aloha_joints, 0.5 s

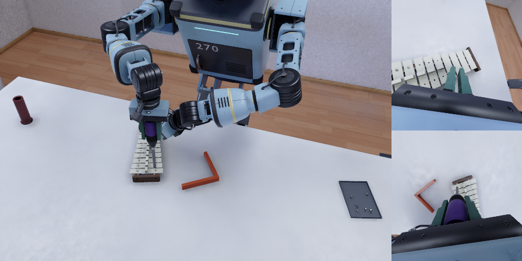R joints 123 11 -88 61 -89 92 -145, 627 -67 197, 5 0 -100, 26 -96 1, 38. L joints 112 13 -103 83 122 -40 131, 484 -118 79, -17 -69 -70, -98 19 6, 8. Torso joints 382. Base. Camera 1372 341 965, -70 -25 -67, -33 94 0
[1.959, 0.220, -1.799, 1.442, 2.123, -0.705, 2.286, 0.07, 2.153, 0.186, -1.543, 1.063, -1.553, 1.610, -2.531, 0.34, 0.382, 0.000, 0.000, 0.000]

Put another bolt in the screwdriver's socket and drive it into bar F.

[2.094, 0.446, -1.897, 1.576, 2.160, -0.807, 2.461, 0.08, 2.176, 0.223, -1.530, 1.181, -1.538, 1.632, -2.449, 0.01, 0.381, 0.000, 0.000, 0.000]
